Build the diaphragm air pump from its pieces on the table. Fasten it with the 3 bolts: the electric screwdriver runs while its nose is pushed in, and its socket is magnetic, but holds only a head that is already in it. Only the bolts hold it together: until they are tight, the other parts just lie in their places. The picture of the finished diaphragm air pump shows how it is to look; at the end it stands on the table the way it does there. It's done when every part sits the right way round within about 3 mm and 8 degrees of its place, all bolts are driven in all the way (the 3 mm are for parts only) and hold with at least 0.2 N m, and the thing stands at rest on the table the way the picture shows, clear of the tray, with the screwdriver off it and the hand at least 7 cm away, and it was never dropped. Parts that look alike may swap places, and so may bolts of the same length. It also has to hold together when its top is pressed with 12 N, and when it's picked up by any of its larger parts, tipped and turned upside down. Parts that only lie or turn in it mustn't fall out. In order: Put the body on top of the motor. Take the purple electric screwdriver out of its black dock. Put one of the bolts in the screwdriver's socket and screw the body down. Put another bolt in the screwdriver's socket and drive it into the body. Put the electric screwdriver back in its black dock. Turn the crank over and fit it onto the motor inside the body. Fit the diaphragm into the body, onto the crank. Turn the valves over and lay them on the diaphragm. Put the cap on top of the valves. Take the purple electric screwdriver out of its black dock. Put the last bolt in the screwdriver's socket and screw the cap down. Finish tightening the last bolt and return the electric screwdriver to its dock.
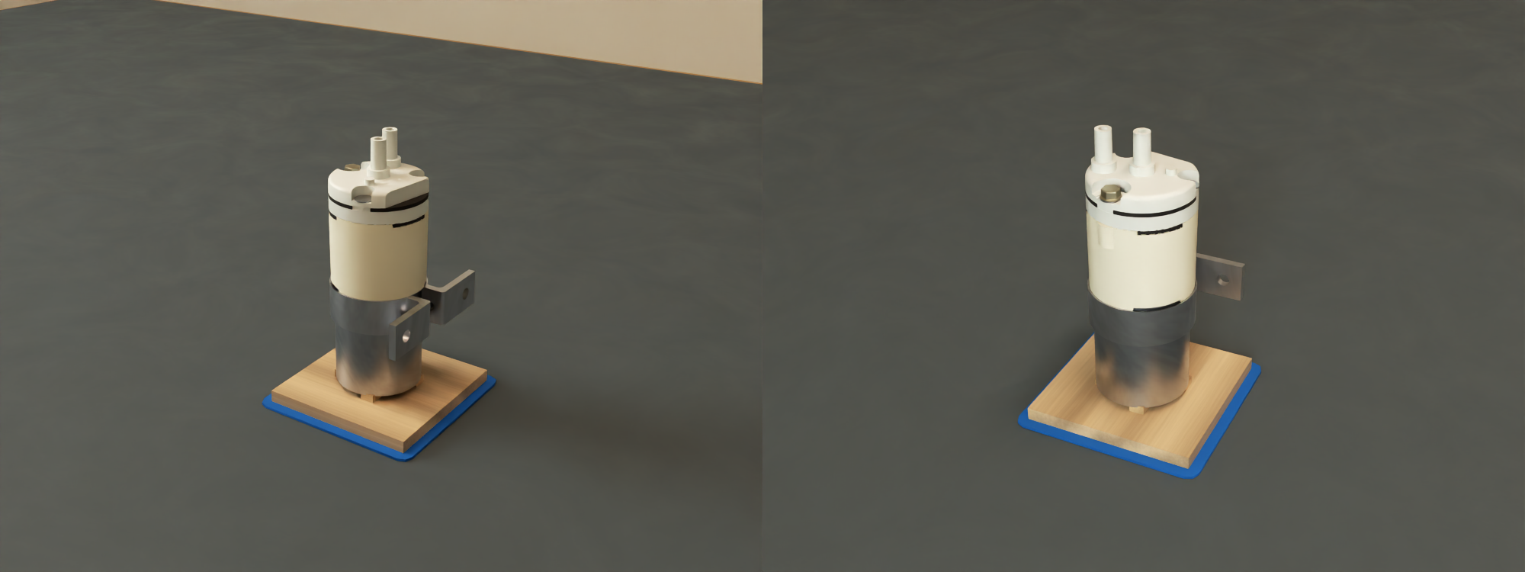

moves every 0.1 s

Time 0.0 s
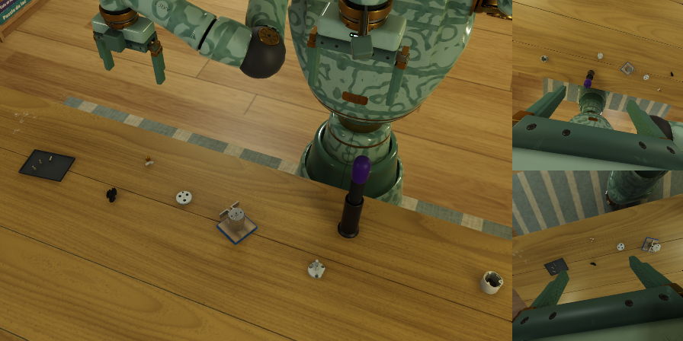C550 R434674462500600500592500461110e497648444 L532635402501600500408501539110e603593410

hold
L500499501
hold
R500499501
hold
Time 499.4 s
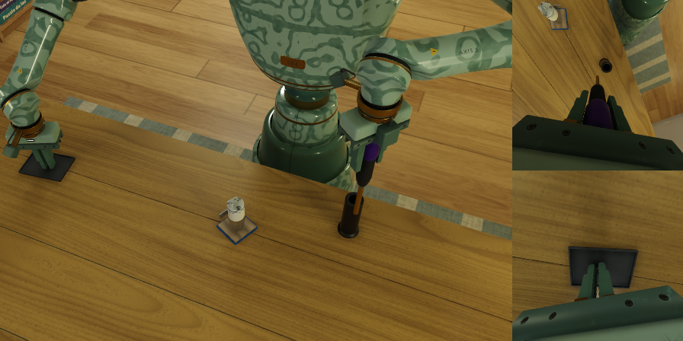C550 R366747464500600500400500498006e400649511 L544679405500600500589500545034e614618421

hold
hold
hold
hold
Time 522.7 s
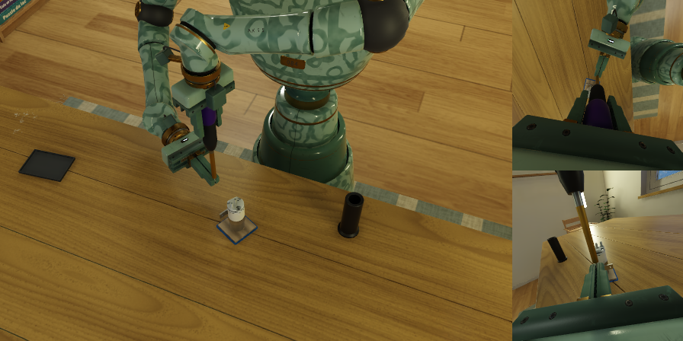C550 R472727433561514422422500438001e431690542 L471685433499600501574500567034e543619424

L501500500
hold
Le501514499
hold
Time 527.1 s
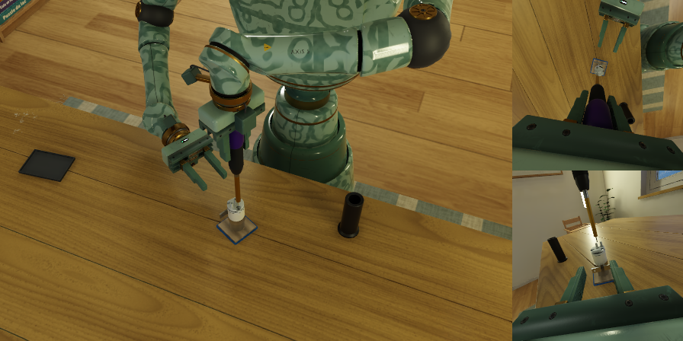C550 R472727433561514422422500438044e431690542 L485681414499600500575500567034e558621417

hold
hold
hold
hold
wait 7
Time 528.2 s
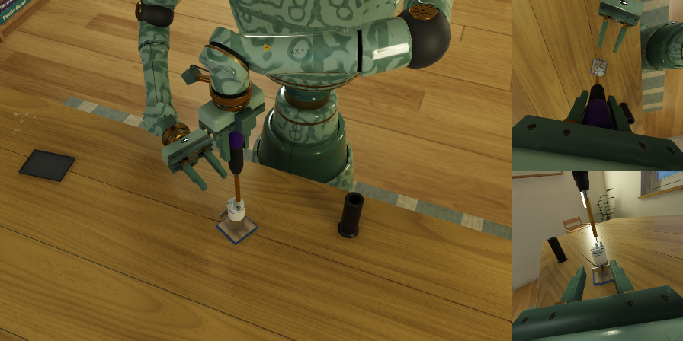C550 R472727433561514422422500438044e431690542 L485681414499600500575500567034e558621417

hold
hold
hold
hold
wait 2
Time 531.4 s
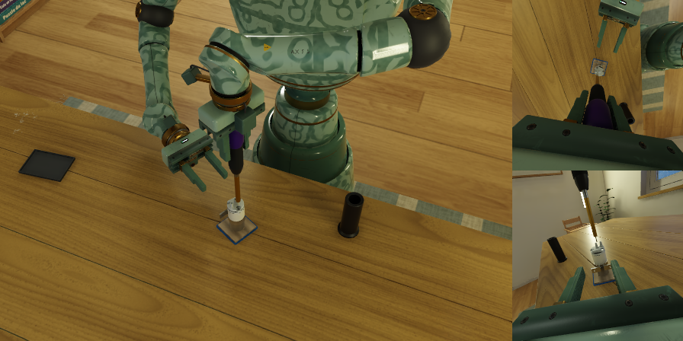C550 R472727432561514422422500438048e432691541 L485681414499600500575500567034e558621417

R507500490 L500500500
R510501485 L500501500
R512501482 L500501500
R513500482 L500501501
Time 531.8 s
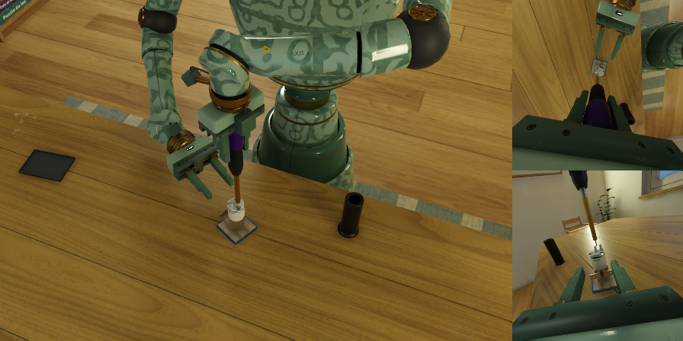C550 R476727426561513422422500438048e434692536 L485682414499600500575500567034e557622417

R512500483 L500502501
R512500483 L500502501
R512501484 L500502501
R511501485 L500501501
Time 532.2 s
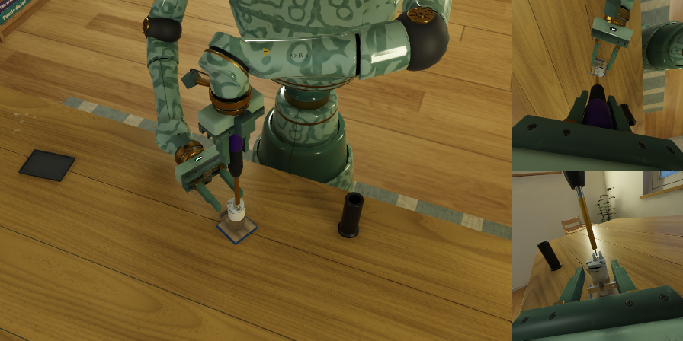C550 R481728419561514422422500438048e438693528 L485684414499600500575500567034e557623417

R508500489
R505500494
R503500498 L500499501
hold
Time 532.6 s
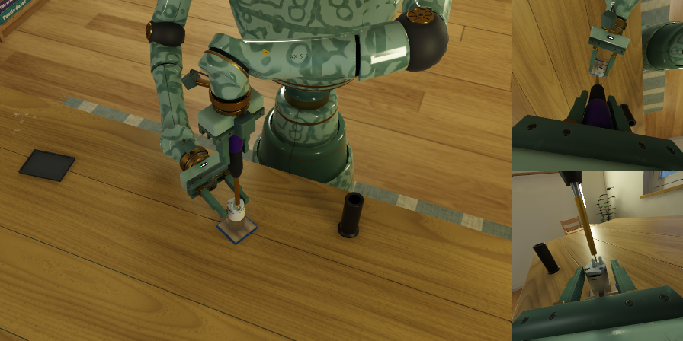C550 R484728416561514422422500438048e440694525 L485684414499600500575500567034e557623417

hold
hold
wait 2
L501499500
L501499499
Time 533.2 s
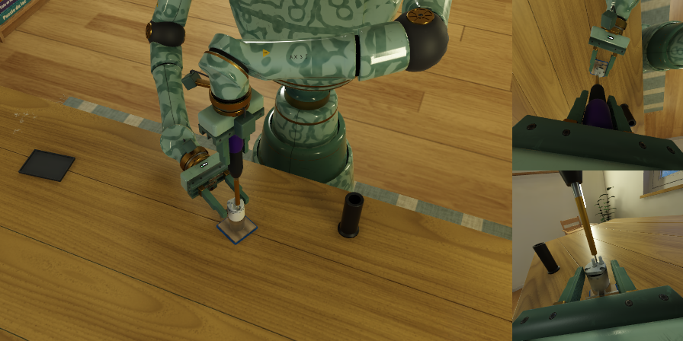C550 R484728416561514422422500438048e440694525 L485684414499600500575500567034e557623417

L502499499
L502499501
L501500503
L499500503
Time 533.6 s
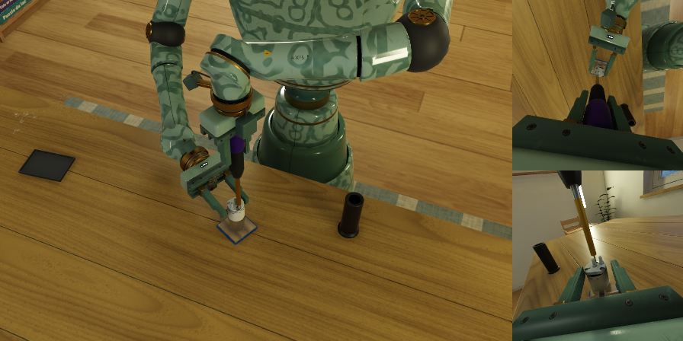C550 R484728416561514422422500438048e440694525 L485684415499600500575500567034e558623417

L497500501
L497500499
L499499498
L501499498
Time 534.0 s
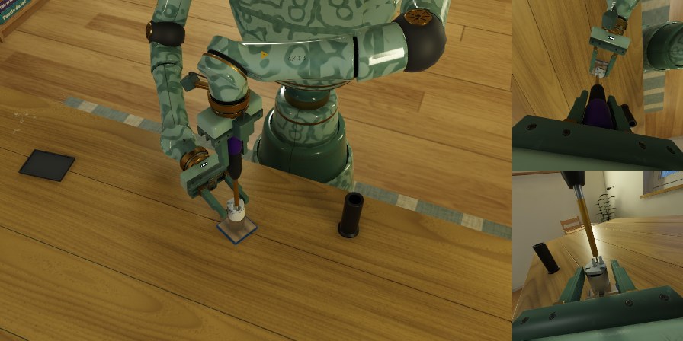C550 R484728416561514422422500438048e440694525 L484685414499600501575500567034e557624418

L502500498
L503500500
L503500501
L502499503
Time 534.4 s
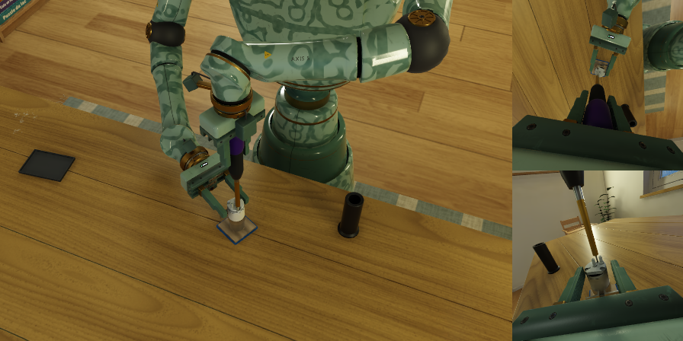C550 R484728416561514422422500438048e440694525 L485685414499600500575501567034e558624417

hold
L499499502
L498499501
L497499500
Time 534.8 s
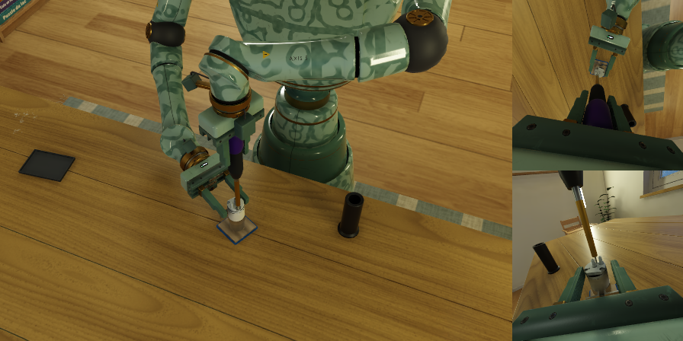C550 R484728416561514422422500438048e440694525 L484685414499600500575500567034e557624417

L498499499
L501499499
L502499499
L503499500
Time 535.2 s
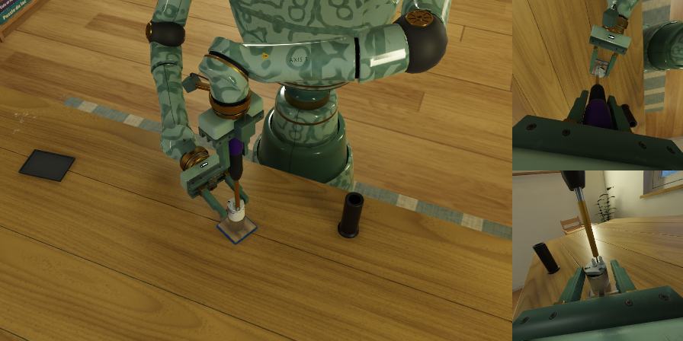C550 R484728416561514422422500438048e440694525 L485685414499600500575500567034e557624417

L502500501
L501500502
L500500502
L499499502
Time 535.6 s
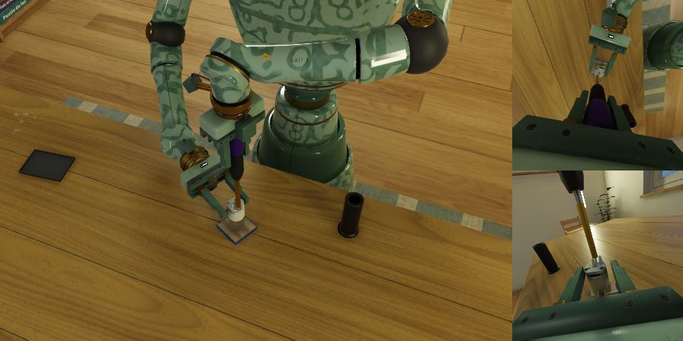C550 R484728416561514422422500438048e440694525 L485686414499600500575500567034e558624417

L499499501
L498499500
L499500500
L500500499
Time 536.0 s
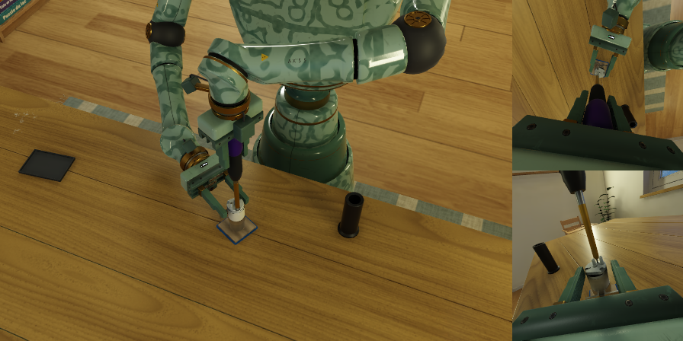C550 R484728416561514422422500438048e440694525 L484686414499600500575500567034e557625418

L502499499
L502499500
L502499502
L501500502
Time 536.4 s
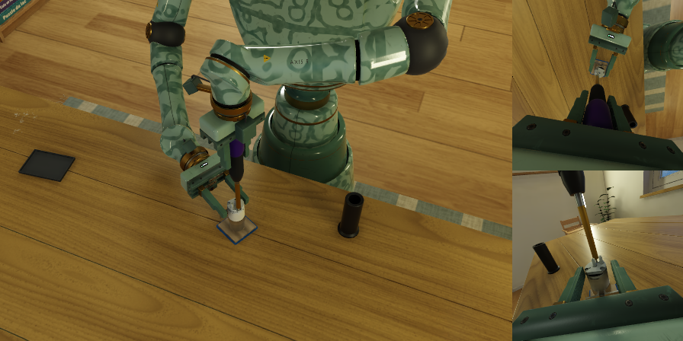C550 R484728416561514422422500438048e440694525 L485686414499600500575500567034e557625417

L500500502
hold
L499499501
L499500500
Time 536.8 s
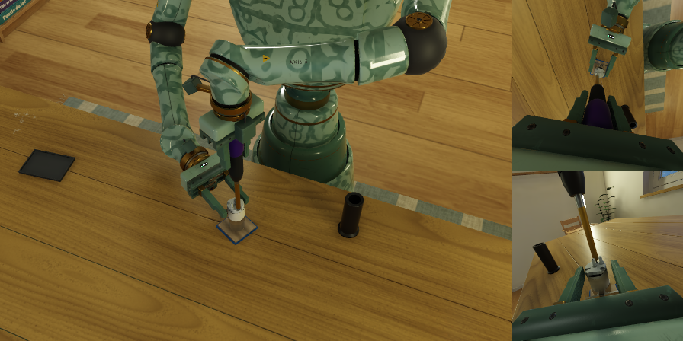C550 R484728416561514422422500438048e440694525 L485687414499600500575500567034e557625417

hold
hold
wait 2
L501499500
hold
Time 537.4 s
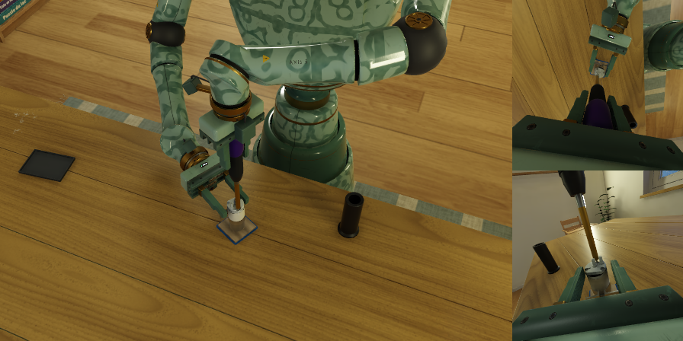C550 R484728416561514422422500438048e440694525 L485687414499600500575500567034e557625417

hold
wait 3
L500501501
L500502501
L500504501
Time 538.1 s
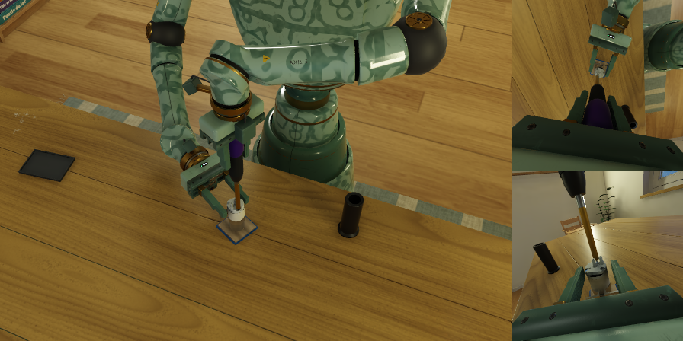C550 R484728416561514422422500438048e440694525 L485687414499600500575500567034e557625417

L500504500
hold
L500504500
hold
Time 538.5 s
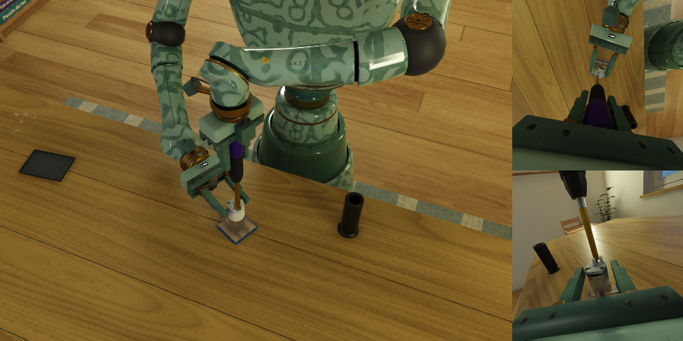C550 R484728416561514422422500438048e440694525 L485688414500600500574500567034e557626418

hold
L500504501
hold
hold
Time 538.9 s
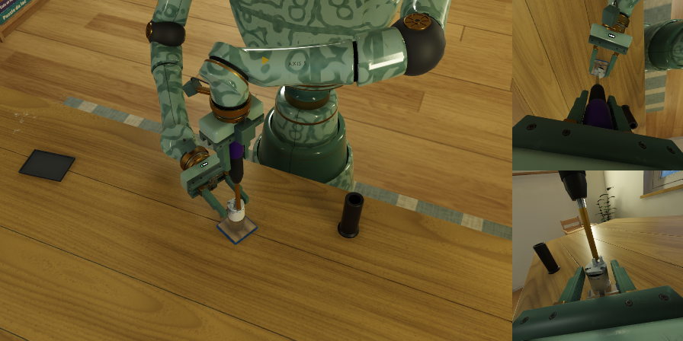C550 R484728416561514422422500438048e440694525 L485688414500600500575500567034e557626418

L500504500
hold
L500505501
hold
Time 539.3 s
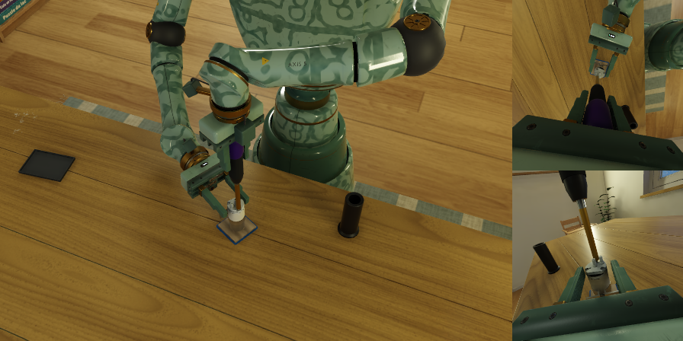C550 R484728416561514422422500438048e440694525 L485688414500600500574500567034e557626418

hold
L500504500
hold
hold
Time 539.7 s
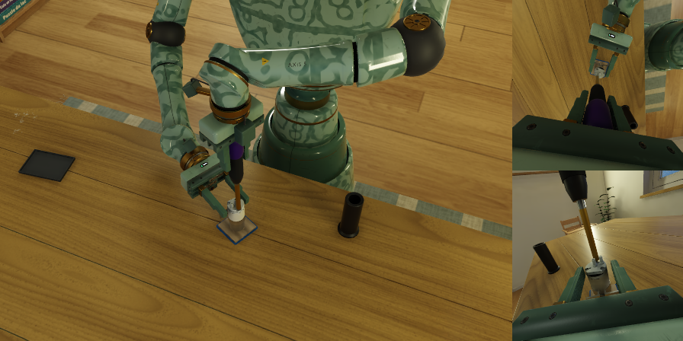C550 R484728416561514422422500438048e440694525 L485688414500600500575500567034e557626418

hold
hold
hold
hold
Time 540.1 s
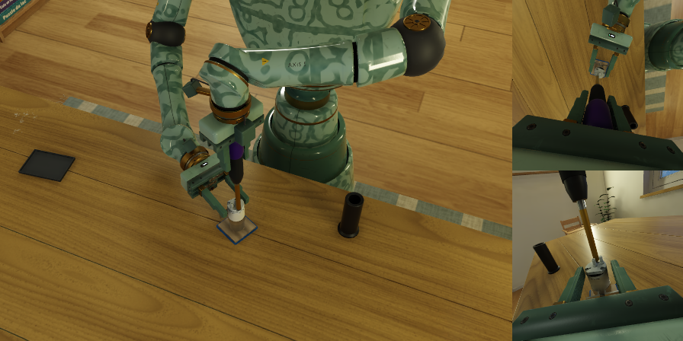C550 R484728416561514422422500438048e440694525 L485688414500600500575500567034e557626418

Le503518501
R500500500500500500485
hold
hold
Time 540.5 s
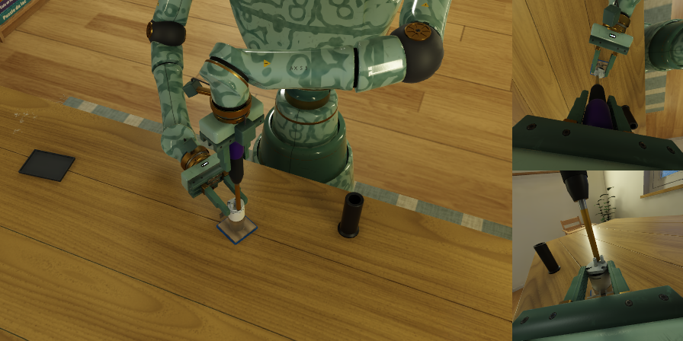C550 R484728416561514422422500438036e440693525 L485688414500600500574500567034e557630418

L500504500
hold
R498500498500500500496
hold
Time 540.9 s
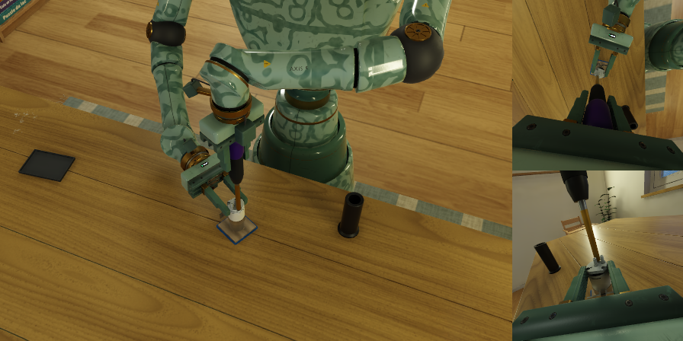C550 R484728416562514423422500437036e440693525 L485688414499600500574500567034e557630418

hold
hold
hold
R498500499500501501514 L500502501
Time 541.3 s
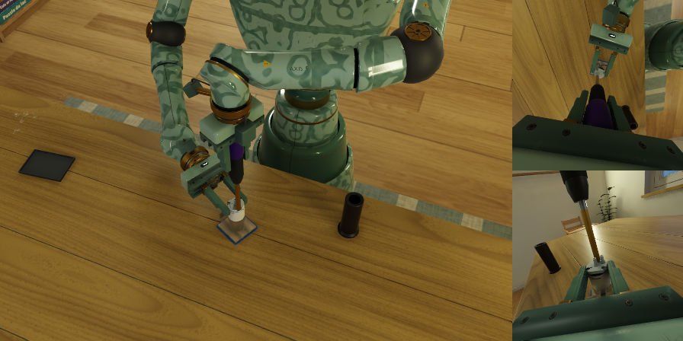C550 R484728416562514423422500437039e440693525 L485688414500600500574500567034e557630418

R498500499500501501509 L501500501
R500500499 L501499501500500501500
R501501500
R501503500
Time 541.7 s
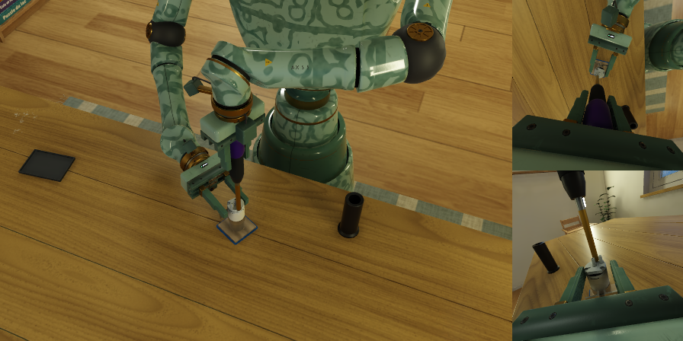C550 R484729416561514422422499438045e440693525 L485688414499600500574501567034e558630418

R500506500
R500508500
R500508501
R500507501
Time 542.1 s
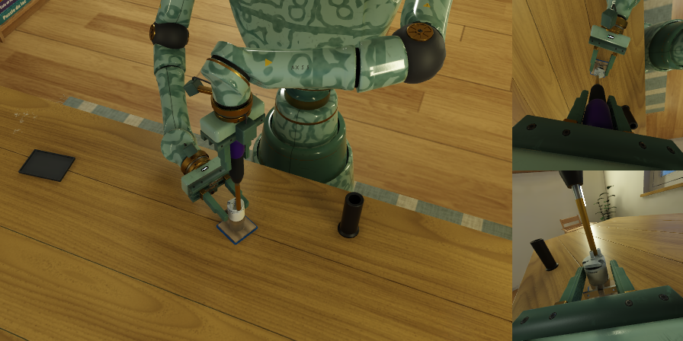C550 R484732416561514422422499438045e442694524 L485688414499600500574501567034e558630418

hold
hold
hold
R501500500500500500488
hold
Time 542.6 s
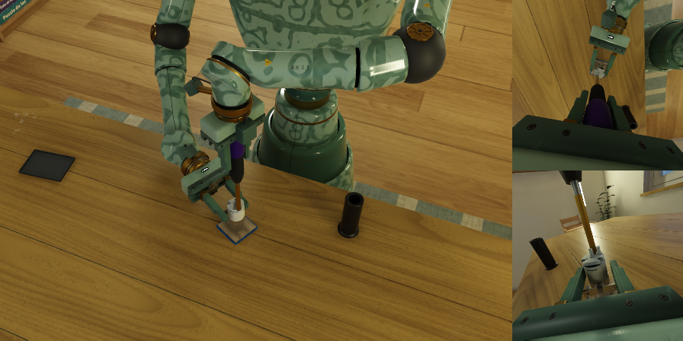C550 R484733416562514422422500438038e443694524 L485688414499600500574501567034e558630418

hold
R498499499
hold
hold
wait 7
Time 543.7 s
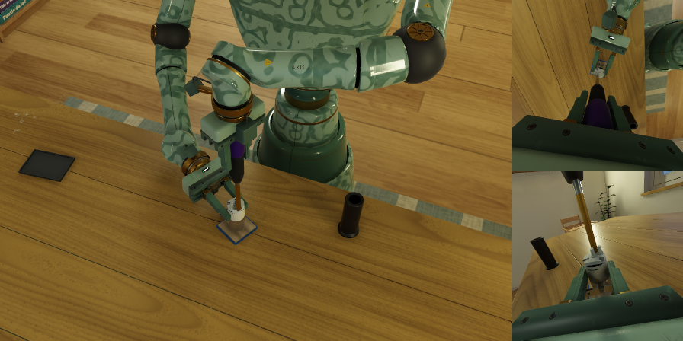C550 R484733416562514423422500438035e443694524 L485688414499600500574501567034e558630418

L500503501
L500504501
hold
L500504500
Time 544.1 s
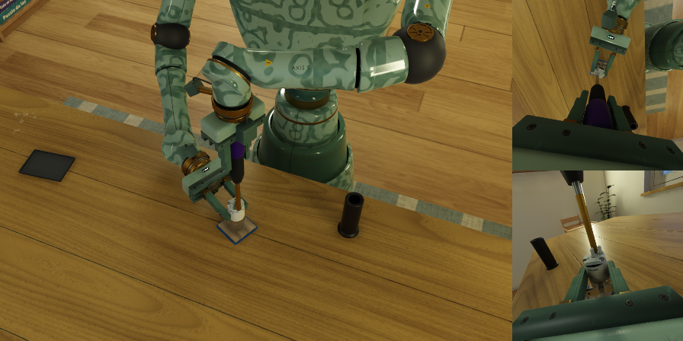C550 R484733416562514423422500438035e443694524 L485688414499600499574501567034e558630418

hold
L500504501
L500504501
hold
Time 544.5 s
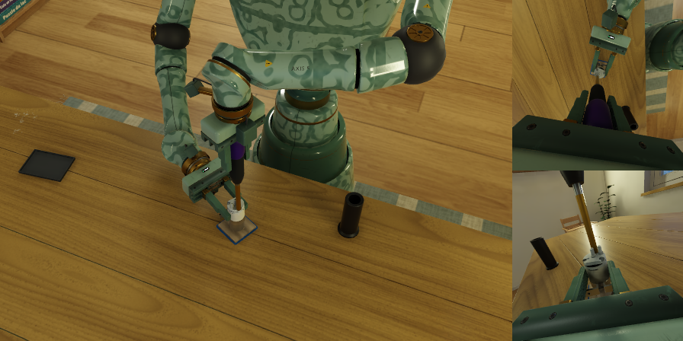C550 R484733416562514423422500438035e443694524 L485689414499600499574501567034e558630418

L500504500
hold
L500505501
hold
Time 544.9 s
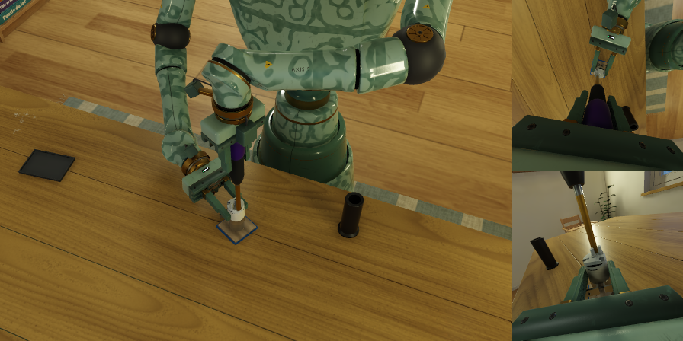C550 R484733416562514423422500438035e443694524 L485689414499600499574501567034e558630418

hold
hold
L500504500
L500505500
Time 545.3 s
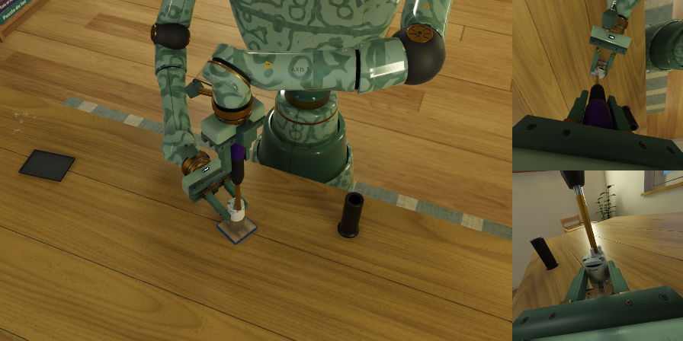C550 R484733416562514423422500438035e443694524 L485689414499600500574501567034e558630418

hold
hold
hold
hold
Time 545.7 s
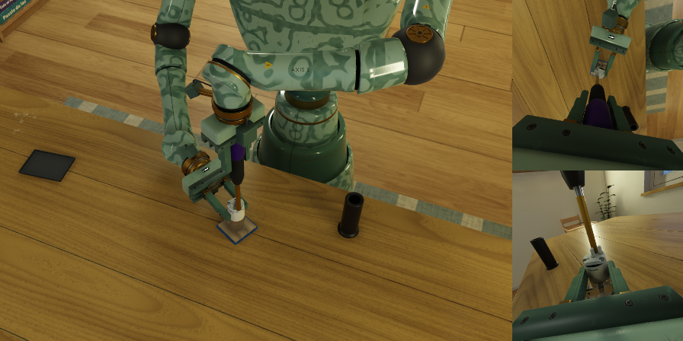C550 R484733416562514423422500438035e443694524 L485689414499600500574501567034e558631418

L500505501
hold
hold
hold
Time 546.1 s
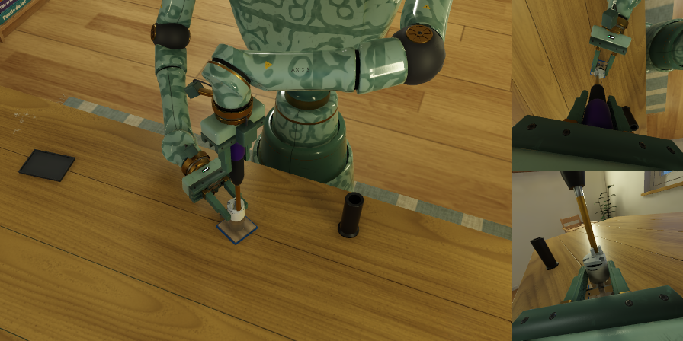C550 R484733416562514423422500438035e443694524 L485689414499600499574501567034e558631418

hold
hold
L500505501
hold
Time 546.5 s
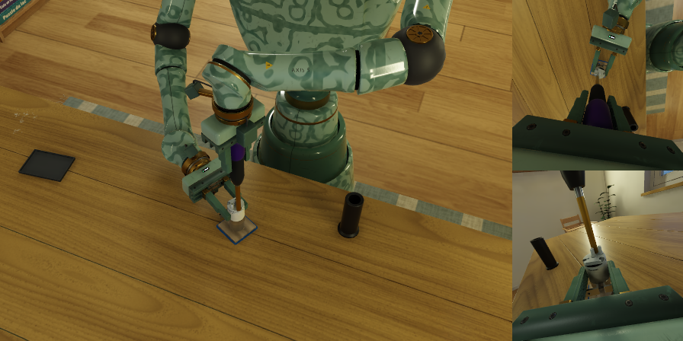C550 R484733416562514423422500438035e443694524 L485690414499600499574501568034e558631418

hold
hold
hold
hold
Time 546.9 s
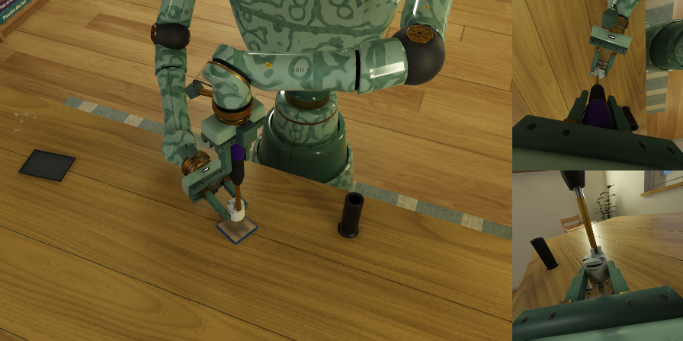C550 R484733416562514423422500438035e443694524 L485690414499600499574501567034e558631418

hold
hold
hold
hold
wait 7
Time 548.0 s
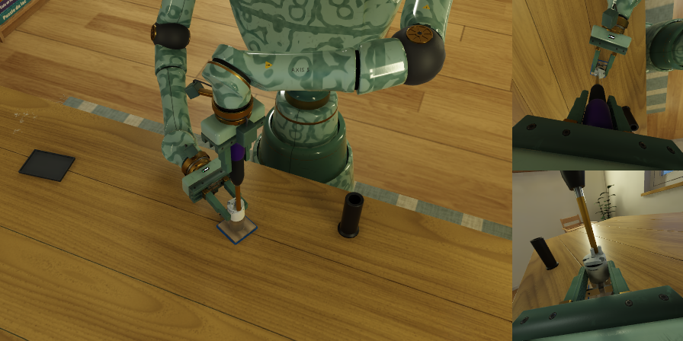C550 R484733416562514423422500438035e443694524 L485690414499600499574501567034e558631418

hold
hold
hold
hold
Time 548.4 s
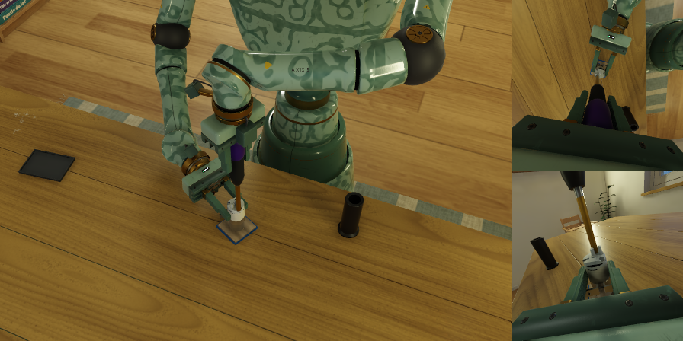C550 R484733416562514423422500438035e443694524 L485690414499600499574501567034e558631418

hold
hold
hold
hold
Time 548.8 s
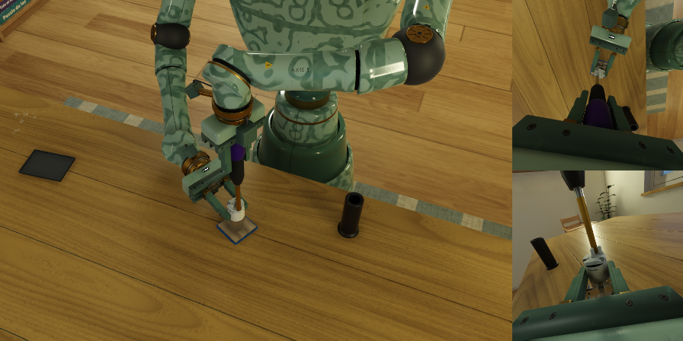C550 R484733416562514423422500438035e443694524 L485690414499600499574501567034e558631418

hold
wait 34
L499504500
L499501500
L499499500
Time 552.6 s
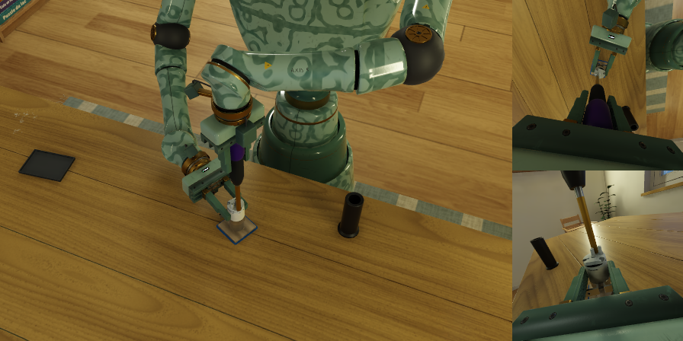C550 R484733416562514423422500438035e443694524 L485689414499600500574501567034e558631418

L500500501501500501500
L500502501
L499506501
L499507502
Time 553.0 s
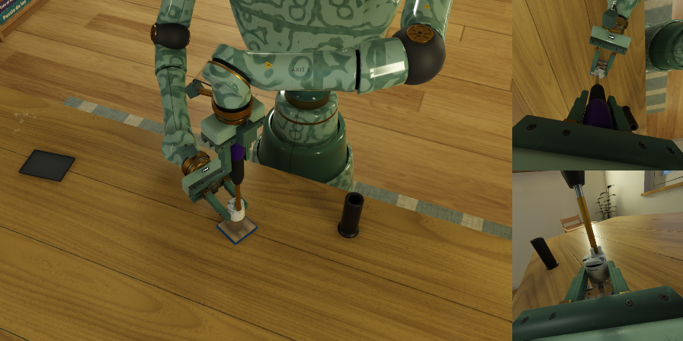C550 R484733416562514423422500438035e443694524 L485689414499600500574501567034e558631418

L499505502
L499503502
L499500501
L499499501
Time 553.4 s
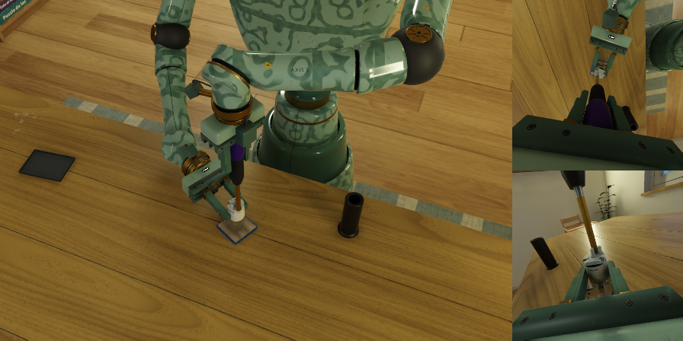C550 R484733416562514423422500438035e443694524 L485689414499600500574501567034e558630418

hold
L500502501
L500505501
L500507502
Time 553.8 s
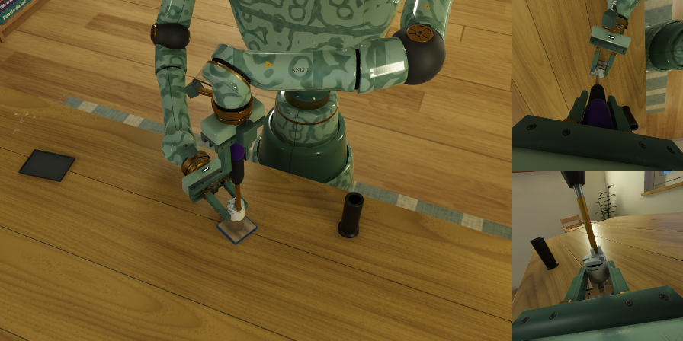C550 R484733416562514423422500438035e443694524 L485689414499600500574501567034e558631418

hold
L499503501
L499500501
L500499501
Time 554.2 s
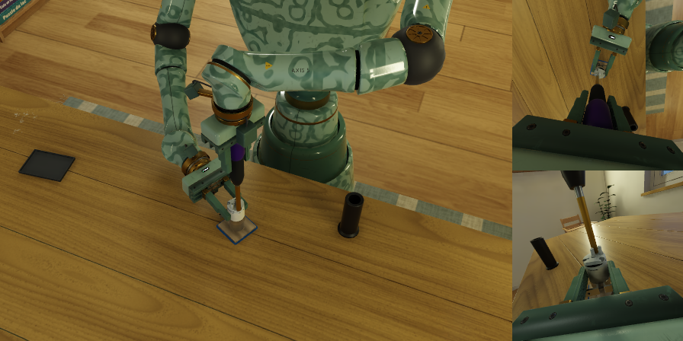C550 R484733416562514423422500438035e443694524 L485689414499600500574501567034e558630418

hold
L500502501
L499505502
L499506502
